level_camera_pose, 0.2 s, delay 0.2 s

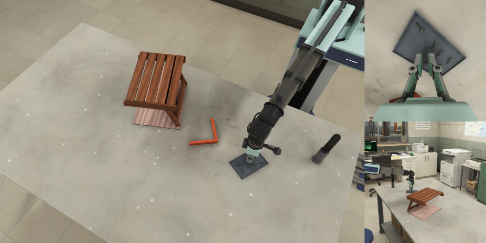R 302 1146 570, 3 100 -1, -33 0 -94, 12. Base. Camera 1177, 0 83 55, 100 0 0
R576787392503600499467500406012 B500500500

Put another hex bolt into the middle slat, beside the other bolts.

R575788393503600499468500405012
